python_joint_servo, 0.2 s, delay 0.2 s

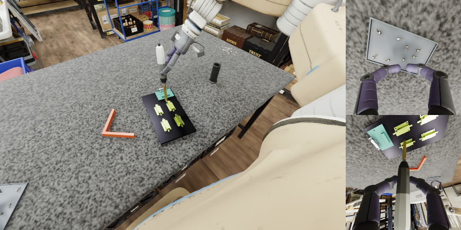R joints 106 58 -92 87 -68 27 -13, 481 -298 206, 23 54 -81, -80 57 16, 20, tips 0 -18 146, 0 18 146. L joints 96 44 -111 81 -72 6 115, 439 377 24, 1 -1 -100, -98 21 -1, 9, tips 0 13 130, 0 -13 130. Torso joints 428. Base. Head -37 52. Camera 89 -46 530, 49 -37 -79, -60 -80 0
right.servo_j([1.850, 1.008, -1.609, 1.526, -1.189, 0.473, -0.229])
right.gripper.move(0.020)
right.move_thumb(0.000, -0.018, 0.146)
right.move_index(0.000, 0.018, 0.146)
left.servo_j([1.684, 0.767, -1.930, 1.416, -1.264, 0.097, 2.011])
left.gripper.move(0.009)
left.move_thumb(0.000, 0.013, 0.130)
left.move_index(0.000, -0.013, 0.130)
torso.move(0.428)
base.move(0.000, 0.000, 0.000)
head.move(-0.646, 0.907)

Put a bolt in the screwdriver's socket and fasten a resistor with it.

right.servo_j([1.833, 1.113, -1.650, 1.557, -1.143, 0.504, -0.562])
right.gripper.move(0.005)
right.move_thumb(0.000, 0.015, 0.127)
right.move_index(0.000, -0.027, 0.115)
left.servo_j([1.683, 0.766, -1.930, 1.414, -1.264, 0.098, 2.010])
